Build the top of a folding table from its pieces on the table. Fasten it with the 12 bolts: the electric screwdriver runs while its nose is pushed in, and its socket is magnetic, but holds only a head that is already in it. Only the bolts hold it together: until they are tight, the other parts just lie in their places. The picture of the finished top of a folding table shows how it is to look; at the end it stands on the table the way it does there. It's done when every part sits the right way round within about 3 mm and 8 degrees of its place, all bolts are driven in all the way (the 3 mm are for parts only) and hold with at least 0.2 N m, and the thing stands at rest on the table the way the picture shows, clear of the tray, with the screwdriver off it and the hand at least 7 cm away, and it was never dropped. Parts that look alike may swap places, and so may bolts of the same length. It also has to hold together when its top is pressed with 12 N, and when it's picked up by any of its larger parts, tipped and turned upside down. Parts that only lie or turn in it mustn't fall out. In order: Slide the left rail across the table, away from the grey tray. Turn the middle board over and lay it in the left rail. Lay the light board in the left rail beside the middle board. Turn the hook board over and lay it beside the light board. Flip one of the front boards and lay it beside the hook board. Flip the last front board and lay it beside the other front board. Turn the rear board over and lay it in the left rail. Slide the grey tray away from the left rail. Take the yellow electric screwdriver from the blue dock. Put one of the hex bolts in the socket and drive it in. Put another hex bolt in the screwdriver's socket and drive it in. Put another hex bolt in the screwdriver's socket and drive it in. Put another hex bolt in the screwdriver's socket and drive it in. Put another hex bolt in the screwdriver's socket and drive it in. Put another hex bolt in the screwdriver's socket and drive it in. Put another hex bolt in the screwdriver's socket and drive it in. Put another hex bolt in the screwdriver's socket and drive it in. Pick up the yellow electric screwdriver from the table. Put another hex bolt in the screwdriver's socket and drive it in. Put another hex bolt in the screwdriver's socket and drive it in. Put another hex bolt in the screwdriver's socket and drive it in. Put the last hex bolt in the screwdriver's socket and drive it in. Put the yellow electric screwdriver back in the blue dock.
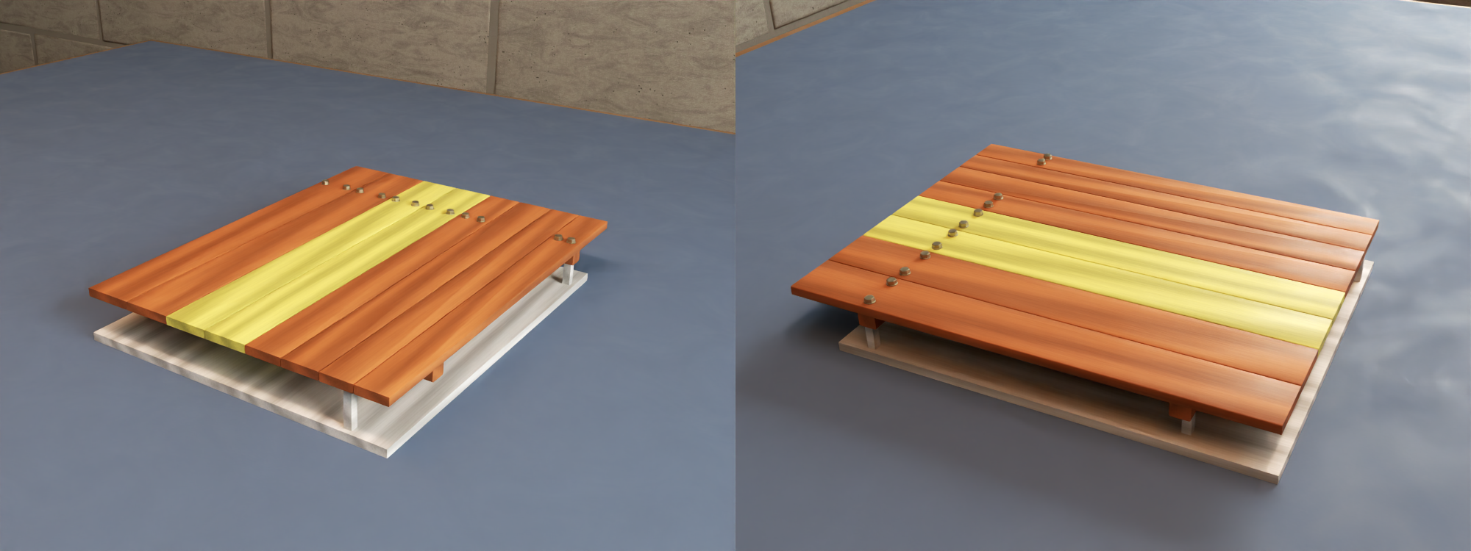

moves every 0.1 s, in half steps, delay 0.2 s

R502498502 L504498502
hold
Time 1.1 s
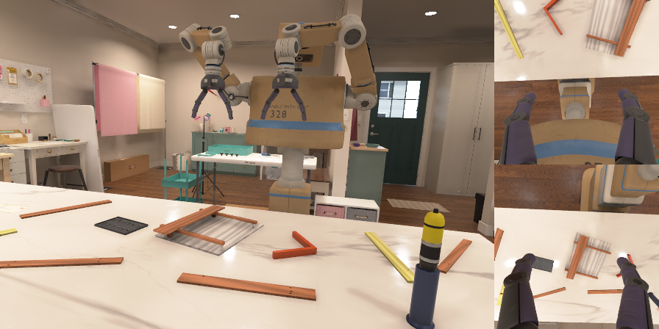C510 R463501538501600499598499480126t500426646i500574647e438420588 L533499527499600499403500523126t500575646i500426647e587424530

hold
R504496502
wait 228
R496496502500504500500
R488496503498508498500
R480496505498512494500
R473494508497518492500e482510527
R465494509495522490500
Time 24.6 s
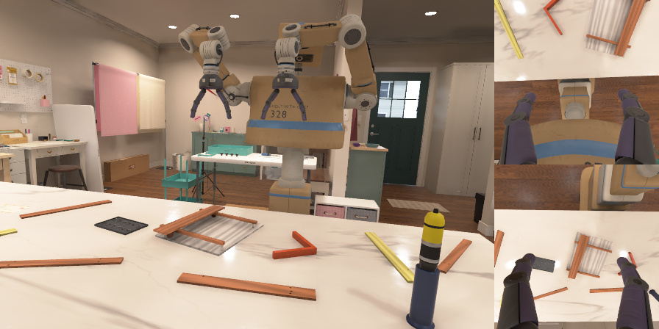C510 R461501538502600498597498476126t500426646i500574647e437421589 L533499526499600499403499523126t500575646i500426647e587424530

R459498511495528486500e473520542
R457504515495530482500
R455508517497532480500e466536549
R453516522496534476500e466542551 L502498502
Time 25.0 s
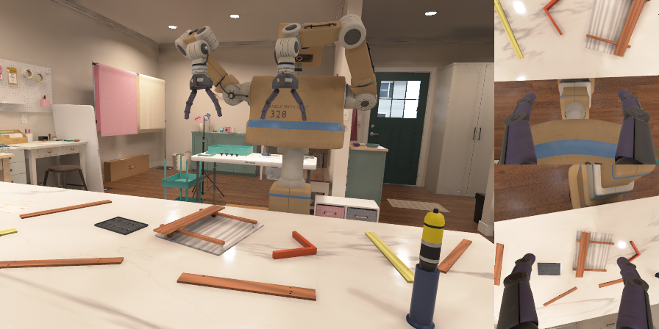C510 R452501540511599494590487459126t500426646i500574647e432425597 L533499527499600499403499523126t500575646i500426647e587424530

R458524523498534472500e464554553
R466534525498534468500e461566547
R474546522499532464500e461578543
R487554517501530460500e463586535
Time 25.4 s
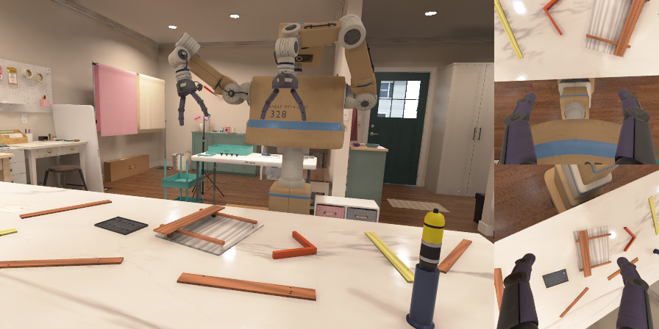C510 R442506544529595487573470439126t500426646i500574647e424435609 L533499527499600499403499523126t500575646i500426647e587424530

R499562508501526458500
R510568495499522462500
R521576480499518462500
R532578466499512464500e482602475
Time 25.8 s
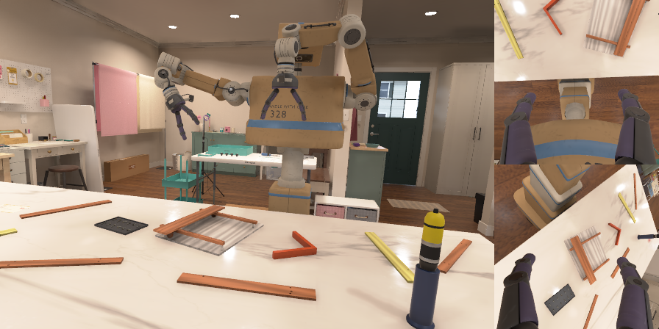C510 R440519547553582478546451426126t500426646i500574647e415454617 L533499527499600499403499523126t500575646i500426647e587424530

R545582455500508470500e487608457
R558582447502502476500e494602440
R570578443505496482500e500582422
R584576440505488488500e509572405
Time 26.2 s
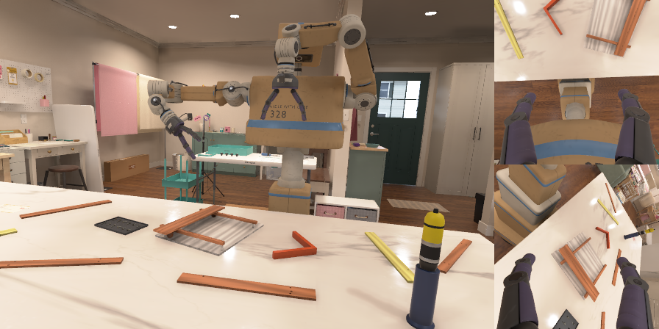C510 R447535540569568474528442423126t500426646i500574647e411477612 L533499527499600499403500523126t500575646i500426647e587424530

R588570443506484496500e516554396
R585566452506480506500e522534392
R577562460507476514500e528516390
R565556463506474522500e536500389
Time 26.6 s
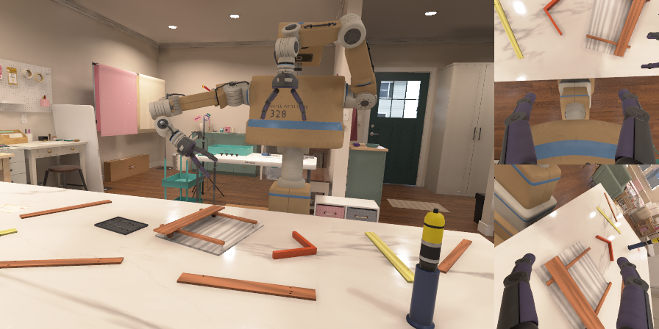C510 R466553526577561484529443423126t500426646i500574647e413492593 L533499526499600499403499523126t500575646i500426647e587424530

R550550466502474530500e542484393
R528544468501474534500e545470400
R508536467499476538500e547460408
R487528465497478542500e548454420
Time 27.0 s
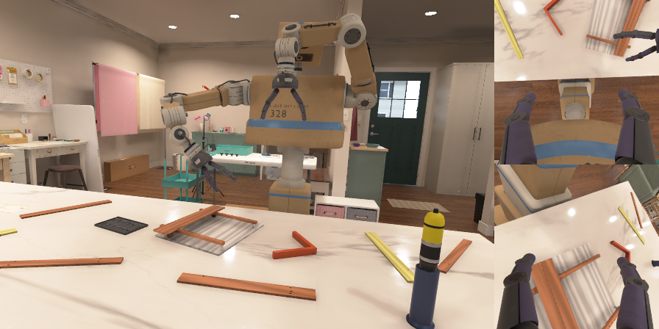C510 R478566518568574501553452430126t500426646i500574647e421493570 L533499526499600499403500523126t500575646i500426647e587424530

R471516460493478547500e551448428
R459506459491482545500e550448440
R451494456489484545500
R449486456489488543500e547450456
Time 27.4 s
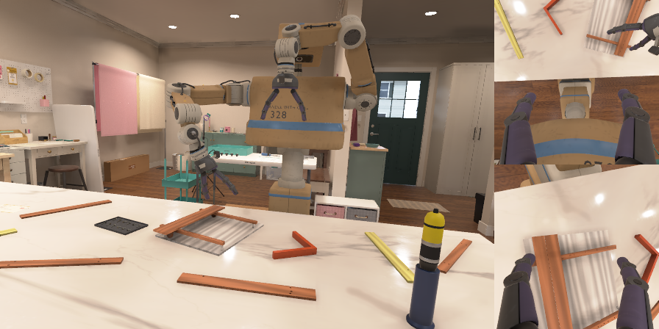C510 R473571509542590508576470442126t500426646i500574647e431484553 L533499526499600499403500523126t500575646i500426647e587424530

R449482460491490537500 Le498506502
R451474462490492533500e538458473
R460474469492494527500
R470474474494494521500
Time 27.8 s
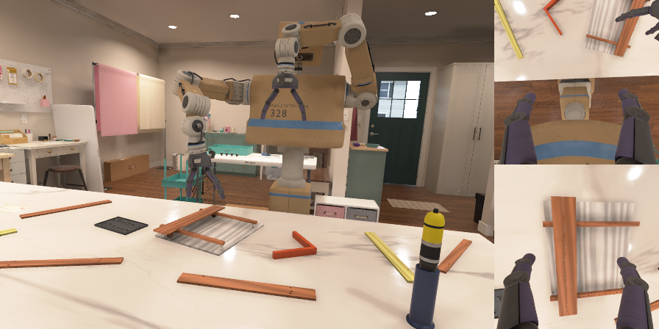C510 R460568499515599503586489451126t500426646i500574647e440474544 L533499526499600499403500523126t500575646i500426647e587424530

R481484485495496514500e519486489
R489490493497498510500 Le498506504
R498494498498500504500e510496495
hold
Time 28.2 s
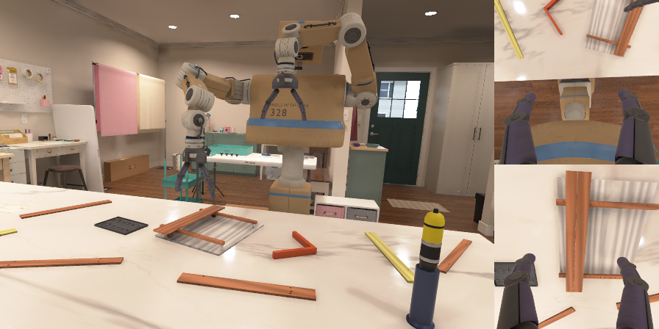C510 R454564493501600499589498454126t500426646i500574647e444468541 L533499526499600499403500523126t500575646i500426647e587423529

hold
hold
hold
hold
hold
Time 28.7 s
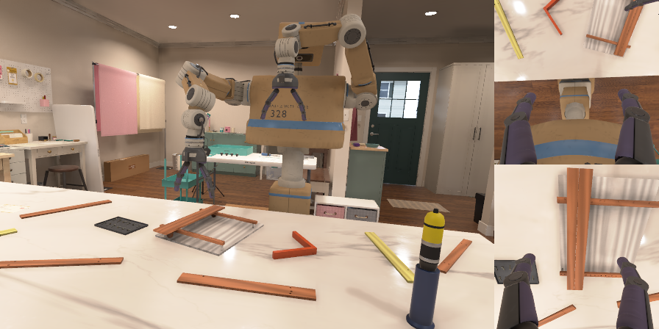C510 R453564493500600499589499454126t500426646i500574647e445467541 L533499526499600499403499523126t500575646i500426647e587424530

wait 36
Rt500507500i500493500 L506500502
Rt500512500i500488500 L514506499e510500495
R504494504t500511500i500489500 L527514492
Rt500509499i500490499e498510500 L547524484e538504471
R504494504t500507500i500489500 L562536477
Rt500506500i500489500 L578548470
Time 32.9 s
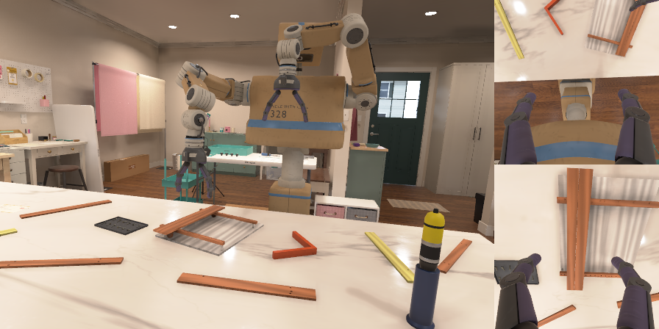C510 R453564493500600499589499454113t500435646i500565647e445467541 L535500526499600499403500523126t500575646i500426647e589424528

Rt500506500i500488500 L586552466
R502496502t500506500i500490500 L592556465
Rt500507500i500496500 L592556465
Rt500508500i500497500 L592554465
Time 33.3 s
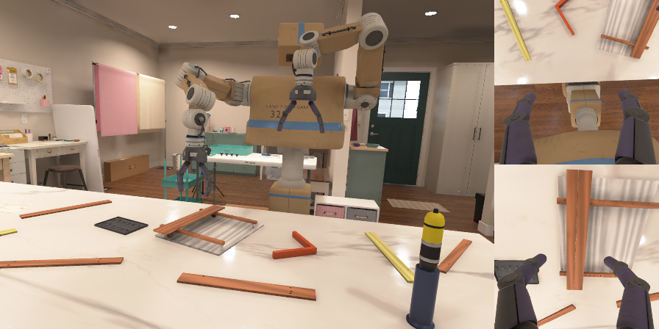C510 R454563493500600499589499454089t500445646i500550647e444468542 L551511519499600499403499523126t500575646i500426647e603427518

Rt500497500i500498500 L590554465
Rt500503500i500486499 L590556465
Rt500513499i500474496 L590558465
Rt500523498i500469493 L588556465
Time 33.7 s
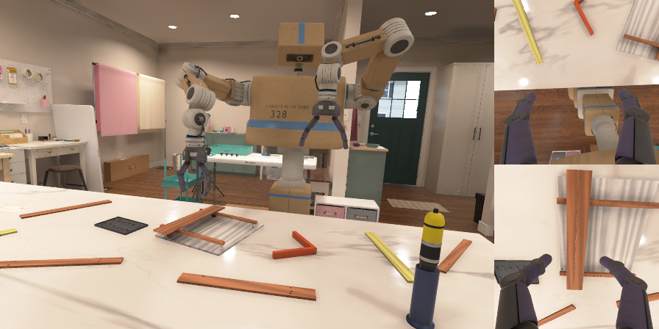C510 R454563493500600499589499454077t500452646i500545647e444467542 L570523511499600500403499523126t500575646i500426647e619434510

Rt500501500i500510501 L586554466
Ri500521503 L584552468
L578546470
L562536477
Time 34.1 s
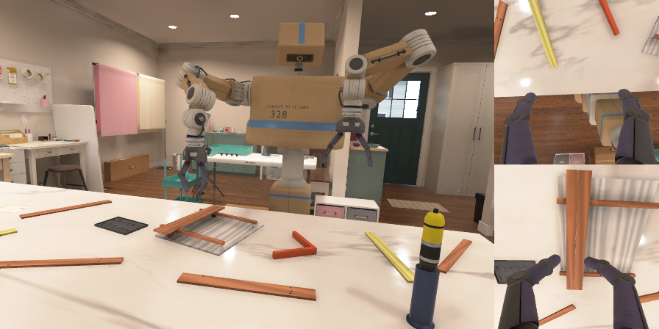C510 R454563493500600499589499454038t500466645i500521643e444467542 L589536503499600500403499523126t500575646i500426647e635443506

L545526485
L525514492
L510504497
hold
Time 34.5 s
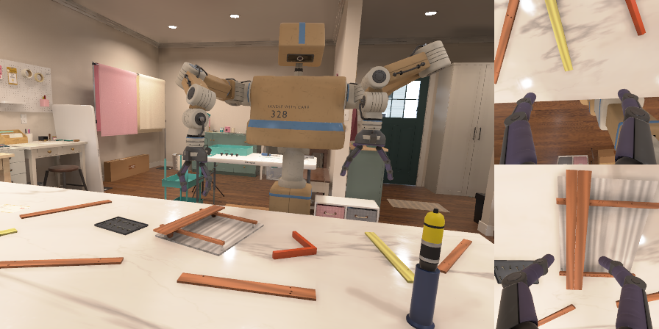C510 R454563493500600499589499454071t500456646i500543647e444467542 L602544498499600500403499523126t500575646i500426647e647450507

hold
hold
hold
hold
hold
